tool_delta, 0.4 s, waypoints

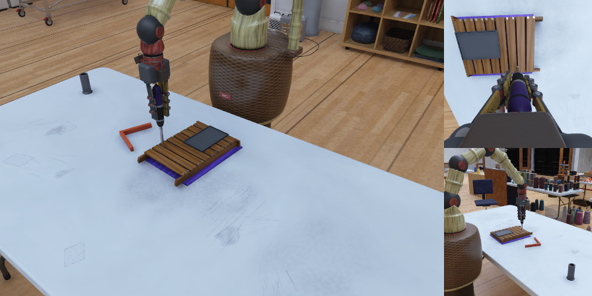R -214 647 1133, 0 100 -3, -65 -2 -76, 29. Base. Camera 828, 0 58 82, 100 0 0

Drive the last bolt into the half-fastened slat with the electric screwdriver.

R501500501500500500471
